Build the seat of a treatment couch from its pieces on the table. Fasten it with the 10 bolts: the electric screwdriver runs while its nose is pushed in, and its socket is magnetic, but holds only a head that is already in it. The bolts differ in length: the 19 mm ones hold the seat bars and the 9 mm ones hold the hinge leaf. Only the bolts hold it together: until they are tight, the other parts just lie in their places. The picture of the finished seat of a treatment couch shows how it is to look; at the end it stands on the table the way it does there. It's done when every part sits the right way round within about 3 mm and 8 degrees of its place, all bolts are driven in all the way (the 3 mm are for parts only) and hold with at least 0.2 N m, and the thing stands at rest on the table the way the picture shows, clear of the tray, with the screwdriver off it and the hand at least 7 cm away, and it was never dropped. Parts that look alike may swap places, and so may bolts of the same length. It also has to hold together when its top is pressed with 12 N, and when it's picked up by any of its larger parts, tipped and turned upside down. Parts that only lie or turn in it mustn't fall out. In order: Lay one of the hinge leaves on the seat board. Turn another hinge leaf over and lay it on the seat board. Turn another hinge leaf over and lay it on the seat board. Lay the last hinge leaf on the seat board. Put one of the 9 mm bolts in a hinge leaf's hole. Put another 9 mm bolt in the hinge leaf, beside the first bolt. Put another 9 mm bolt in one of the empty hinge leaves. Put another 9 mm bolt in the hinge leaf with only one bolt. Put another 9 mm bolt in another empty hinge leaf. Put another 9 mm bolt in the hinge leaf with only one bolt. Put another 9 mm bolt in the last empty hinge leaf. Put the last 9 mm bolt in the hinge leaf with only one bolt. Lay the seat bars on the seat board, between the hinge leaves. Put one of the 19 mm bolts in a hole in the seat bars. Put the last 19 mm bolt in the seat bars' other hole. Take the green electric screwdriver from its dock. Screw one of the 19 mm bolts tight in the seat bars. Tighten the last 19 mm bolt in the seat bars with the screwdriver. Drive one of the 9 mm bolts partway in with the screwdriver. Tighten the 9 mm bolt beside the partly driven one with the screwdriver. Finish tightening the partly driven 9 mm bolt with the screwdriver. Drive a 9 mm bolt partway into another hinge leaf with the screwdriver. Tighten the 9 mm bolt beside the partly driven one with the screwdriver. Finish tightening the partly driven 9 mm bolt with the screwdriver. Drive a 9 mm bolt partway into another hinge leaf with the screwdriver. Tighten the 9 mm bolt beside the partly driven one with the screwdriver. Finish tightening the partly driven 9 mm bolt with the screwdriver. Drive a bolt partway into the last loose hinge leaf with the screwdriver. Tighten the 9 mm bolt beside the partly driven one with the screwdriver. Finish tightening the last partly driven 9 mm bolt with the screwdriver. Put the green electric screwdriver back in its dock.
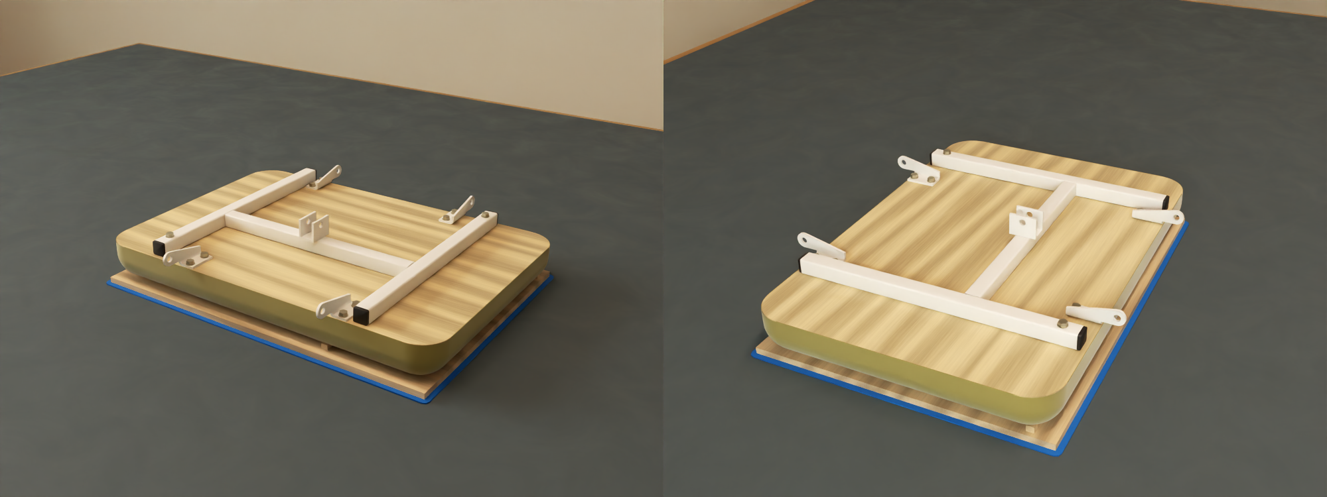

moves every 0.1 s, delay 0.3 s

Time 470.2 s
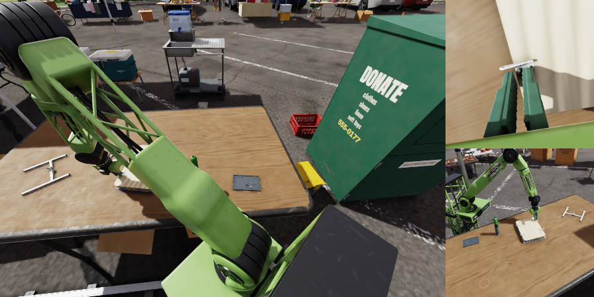C545 R360689388499598521600503491010e402522352

R499496500
hold
R500500500
hold
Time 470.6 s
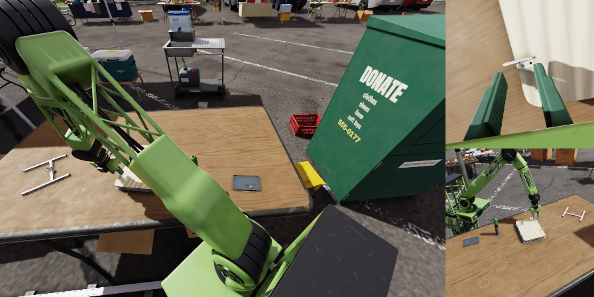C545 R360685388499598521600503491036e404519350

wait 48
R500499500
R500498500
R500496500
R500494500
R500492500
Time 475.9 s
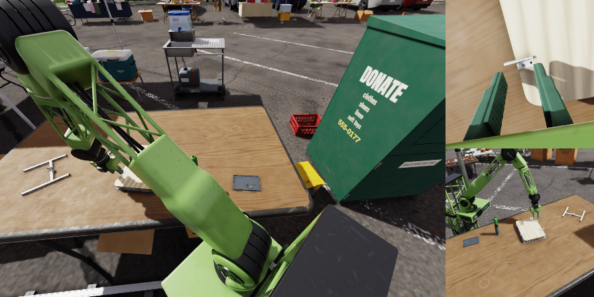C545 R360684388499598521600503491036e405519350

R500492500
R500494500
R500496500
hold
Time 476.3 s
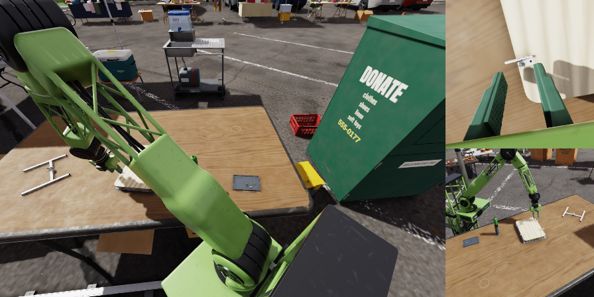C545 R360682388499598521600503491036e406517349

hold
hold
hold
hold
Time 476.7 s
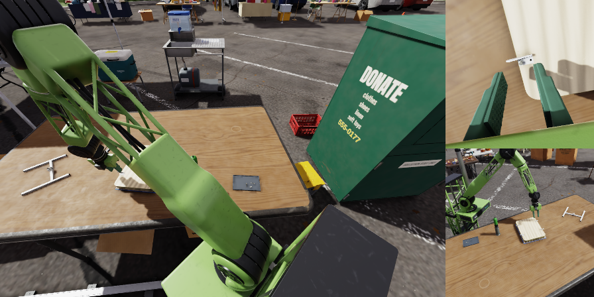C545 R360680388499598521600503491036e407516349

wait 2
B501501497
B502502493
B503504487
B504505481
B505507475
B506509469
B508511464
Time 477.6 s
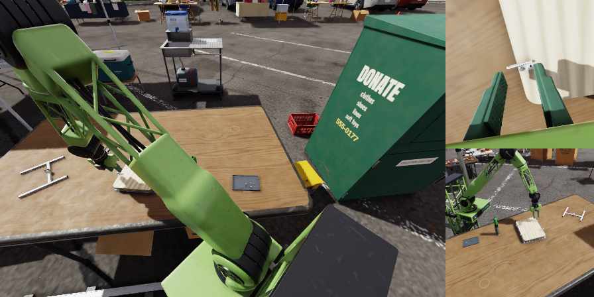C545 R360680389499598521600503491036e407516350

B509513459
B510516454
B511518449
R500500500 B512521444
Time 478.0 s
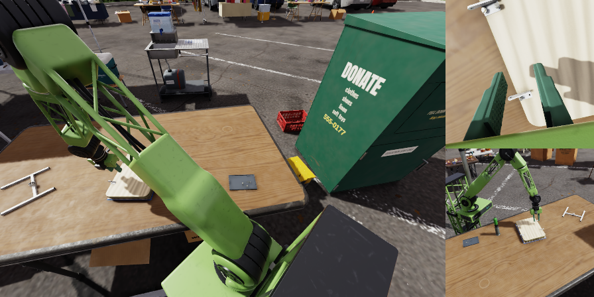C545 R360680388499598521600503491036e407516349

B512524440
B512528436
B512531432
B512534428
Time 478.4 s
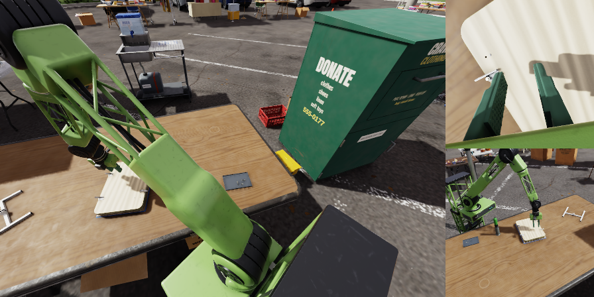C545 R360680388499598521600503491036e407516351

B510537425
B509541422
B507544420
B504546418
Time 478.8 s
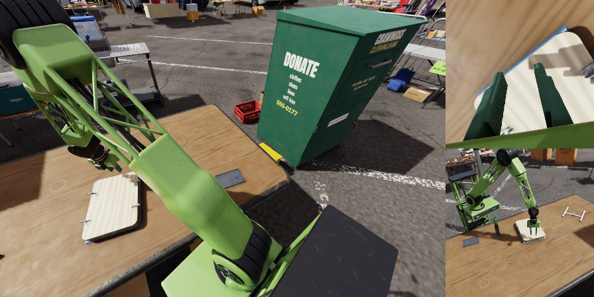C545 R360680388499598521600503491036e407516349

B502547416
B499549414
B496550413
B493551413
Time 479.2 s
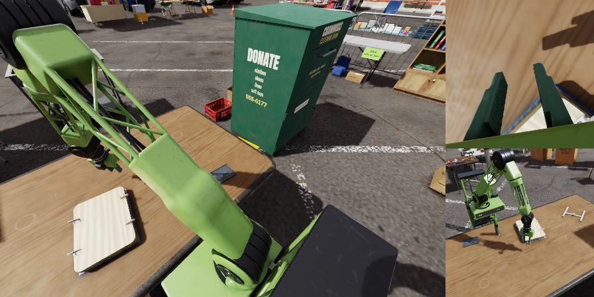C545 R360680388499598521600503491036e407516349

B489550413
B485549413
B483547414
B481545415
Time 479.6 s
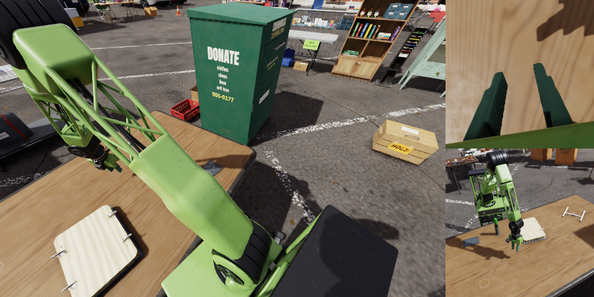C545 R360680388499598521600503491036e408516350

B478542416
B476539417
B475536420
B474533423
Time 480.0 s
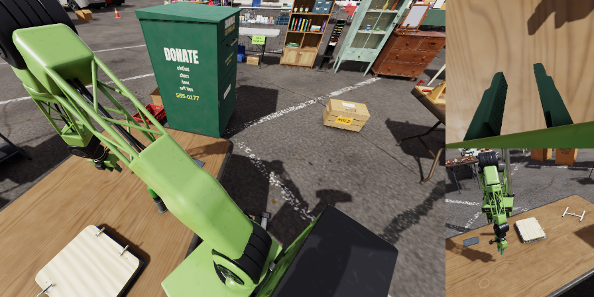C545 R360680388499598521600503491036e409516350

B474529426
B475525428
B476522432
B477519436
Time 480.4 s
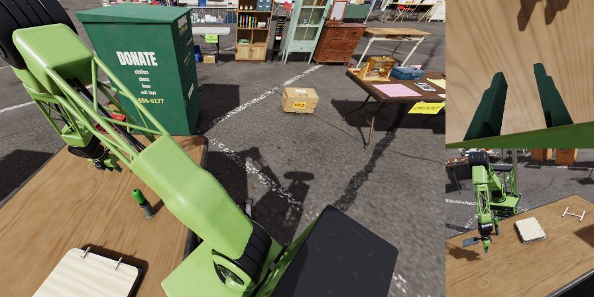C545 R360680388499598521600503491036e407516349

B478516440
B480513444
B482511449
B484509454
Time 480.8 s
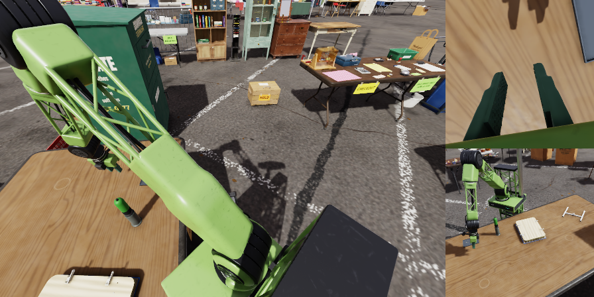C545 R360680388499598521600503491036e409516350

B486507459
B488505465
B490504470
B492503475
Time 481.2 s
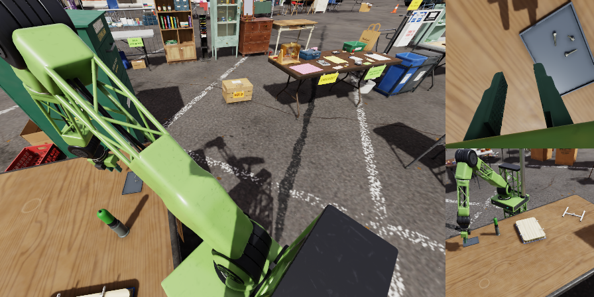C545 R360680388499598521600503491036e408516350

B494502481
B496502487
B498501493
hold
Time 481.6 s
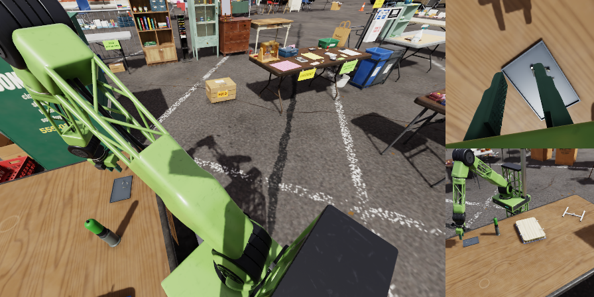C545 R360680388499598521600503491036e407516349

hold
hold
hold
hold
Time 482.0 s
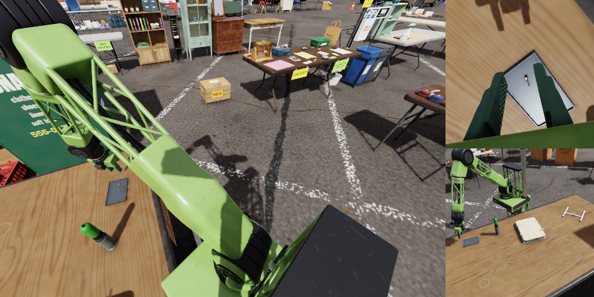C545 R360680388499598521600503491036e407516349

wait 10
R501500500500499499500
R504501500500497498500
R510501500501492496500
R516501500502487492500
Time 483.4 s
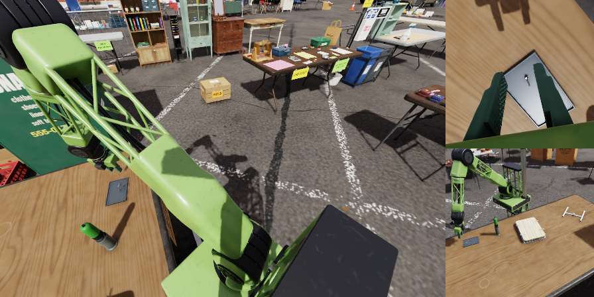C545 R360680388499598521600503491036e407516349

R524502501503481488500
R529503502503476484500
R533502503503472481500
R533502505503470480500
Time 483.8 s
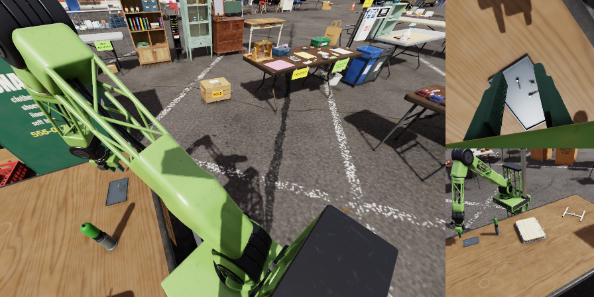C545 R365680389505597523600494506036e407516349

R533502507503470480500
R530501508503470480500
R527501509503470479500
R524501511503470479500
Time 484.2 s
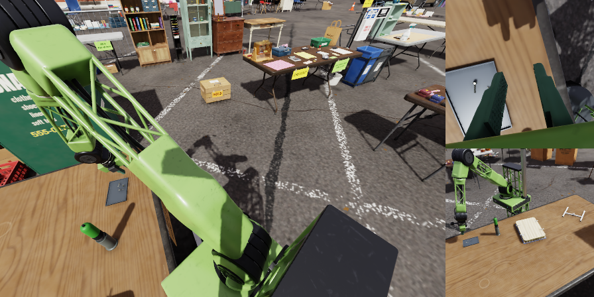C545 R379681391519593532584468544036e406517348

R520501512503470479500
R516501512503470479500
R513501512503470479500
R509501512503471479500
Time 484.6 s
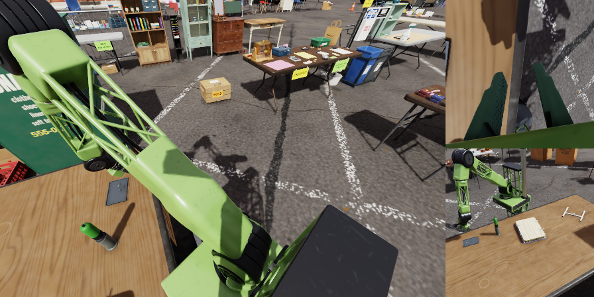C545 R389682394527585545550448569036e403519348

R505501511503471479500
R501501510504470480500
R497502509504470480500
R493502508504470480500
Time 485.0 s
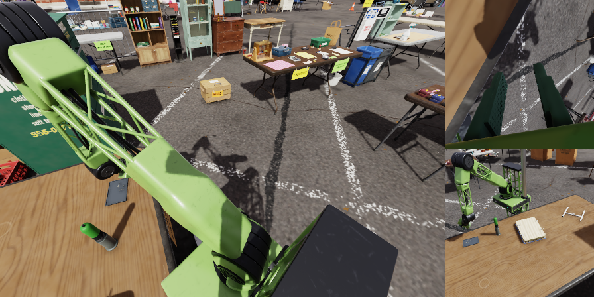C545 R394682400528574561498437578036e399523348

R489502505504470481500
R487501503504469482500
R483502500505469482500
R480502497506469482500
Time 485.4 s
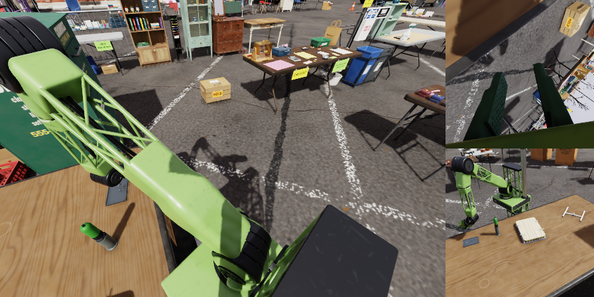C545 R392683404516562576441444558036e393530349

R477503492506468483500
R475503489506468485500
R474503484507468486500
R472503479508467487500
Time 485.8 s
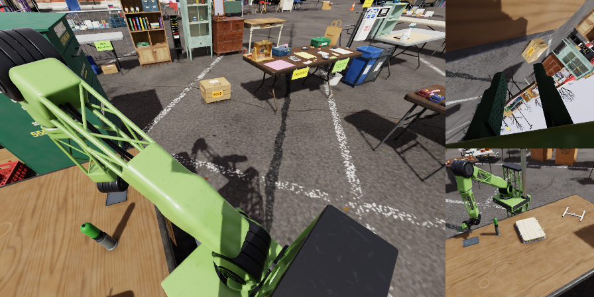C545 R385684403498556583412459525036e390534349

R472503474508467488500
R473504471508468489500
R476506470507471491500
R481508472506475494500
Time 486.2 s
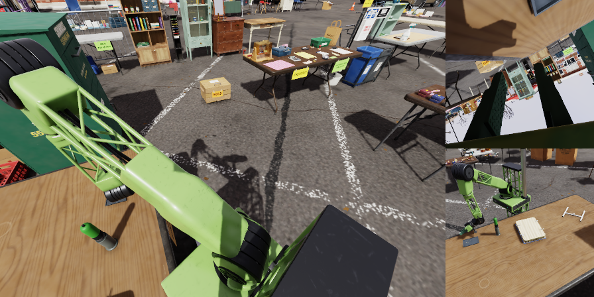C545 R372685395466550580406483471036e385540349

R487508480504482496500
R492507487503489498500
R497504494
R499503498500498500500
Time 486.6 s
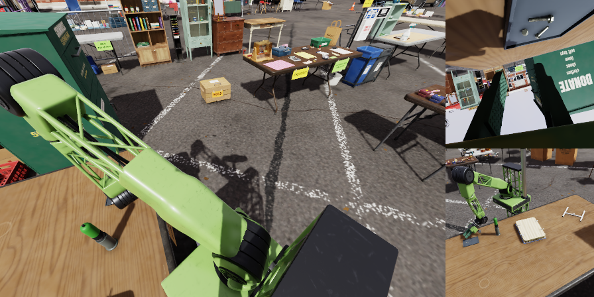C545 R363688382443548566424498436036e382545350

R500501500
hold
hold
hold
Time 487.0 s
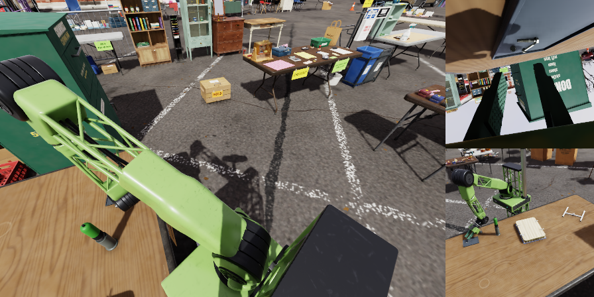C545 R362690379439548563428500430036e381547350

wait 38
R500501500
R500502500500500500474
R500504500
R500507499
R499509499
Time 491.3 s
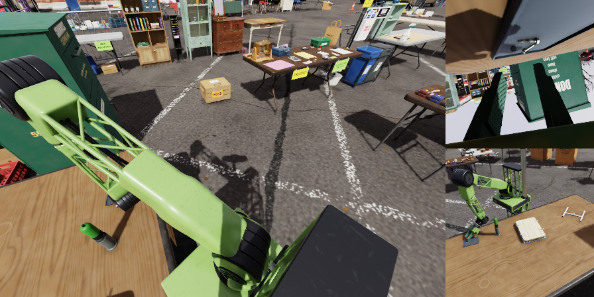C545 R362690379439548563428500430036e380548351

R499509500500501500500
R500508500
R500508500
R500507500
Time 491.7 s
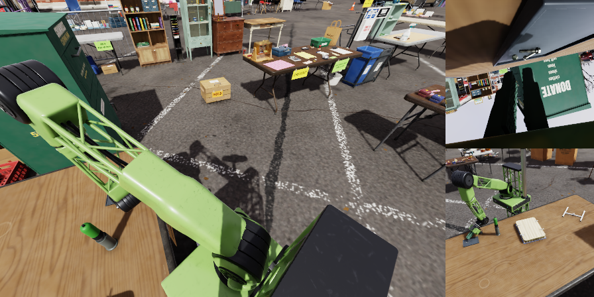C545 R362693379439548563428500430010e378551351

R500505500
R500503500
R500502500
hold
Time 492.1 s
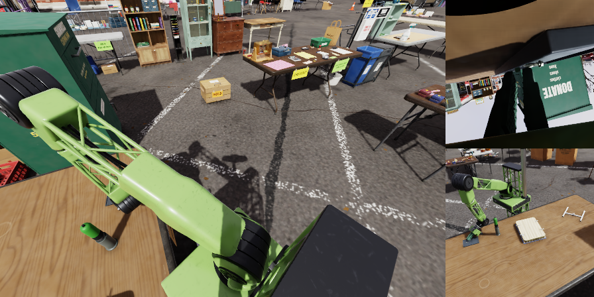C545 R362696379439548563428500431010e376555351

hold
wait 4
R500501500500500500495
R500501500500500500495
R500501500500500500495
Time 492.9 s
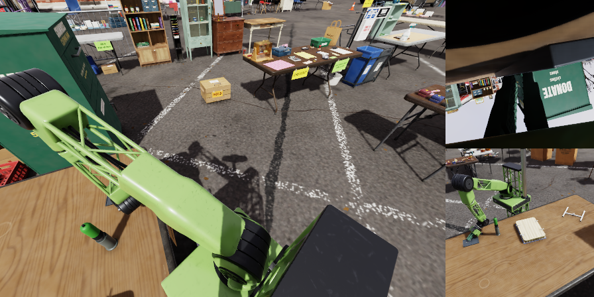C545 R362697379439547564428500431010e376555352

hold
hold
hold
hold
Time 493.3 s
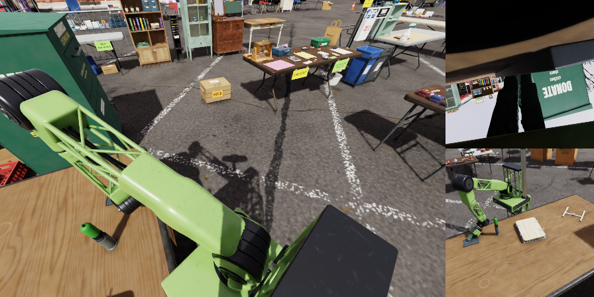C545 R362697379439547564428500431006e376555352

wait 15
R500500500
R500497500
R500493500
R503488501500501499500
R507483504499503497500
R514478509499507495500
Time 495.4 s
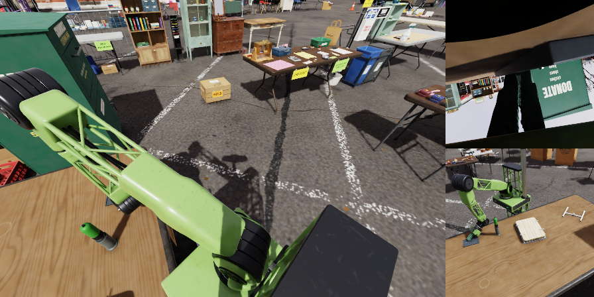C545 R362695379439547564428500431006e377554351

R522474513500511493500
R529472516500514491500
R534469518500516489500
R537468520499518488500
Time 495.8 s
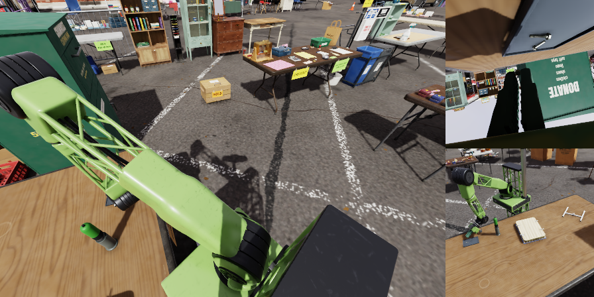C545 R368687383449551569422505438006e384541348

R539468520499519487500
R540468520499519487500
R540469519500519487500
R540468518500519487500
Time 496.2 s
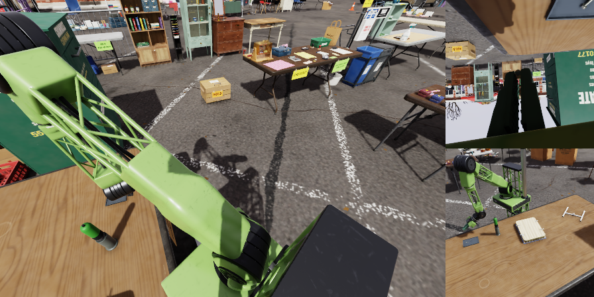C545 R383673391476558578411519459006e398521343

R540468517500519487500
R540467517500519488500
R540468517500519488500
R538468516500519488500
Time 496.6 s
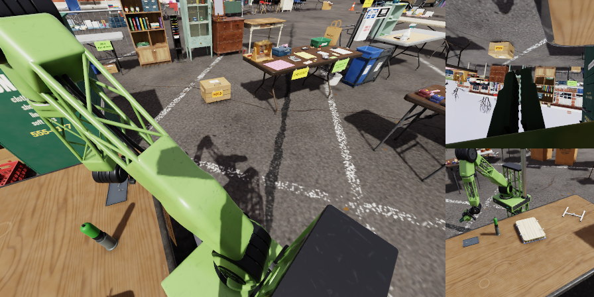C545 R400660400508559580408535483006e412508341

R534471514499517489500
R526478511499513491500
R519484508500509493500
R511491504501506495500
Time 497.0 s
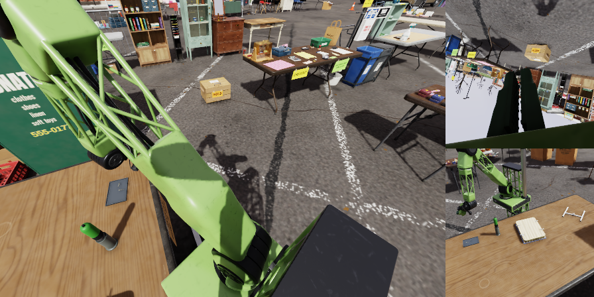C545 R415647407538556574414550506006e423501342

R505495502
R502498501500501499500
hold
R500500500
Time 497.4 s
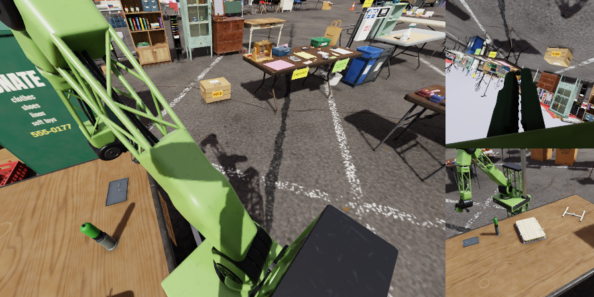C545 R421642409548553570418556514006e425499343

hold
hold
hold
B497501502
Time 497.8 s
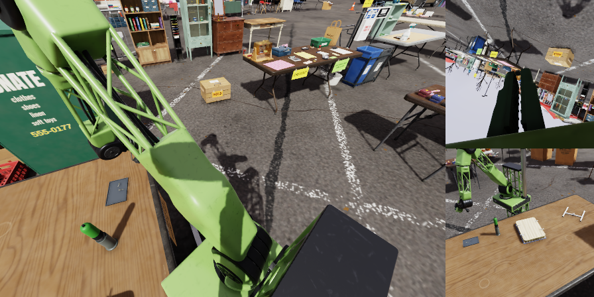C545 R421642409548553570418556514006e425499343

B492503506
B484505511
B477507516
B470510521
B464513526
B458516530
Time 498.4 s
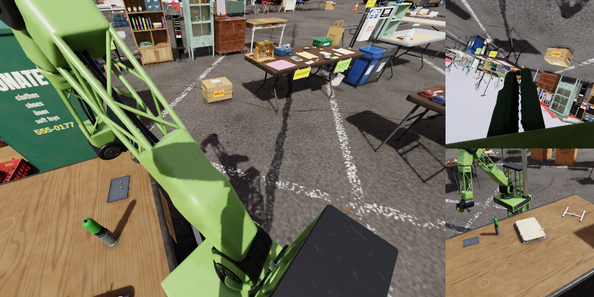C545 R421642409548553569418556514006e426499341

B453518533
B448521536
B445525540
B442529543
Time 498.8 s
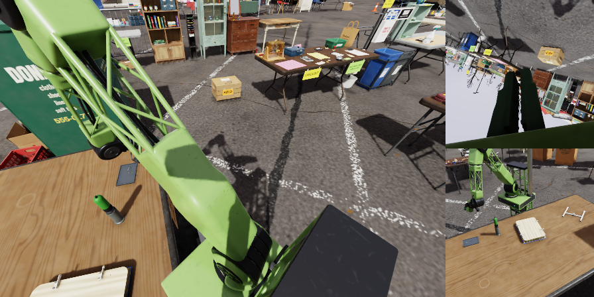C545 R421642409548553570418556514006e426499339

B440532544
B438535545
B438537547
B440540547
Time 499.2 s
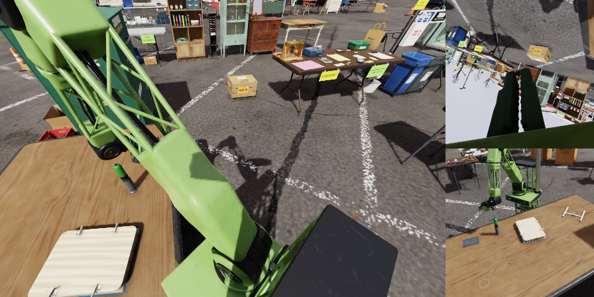C545 R421642409548553570418556514006e425499338

B442542547
B444543546
B447543544
B451543542
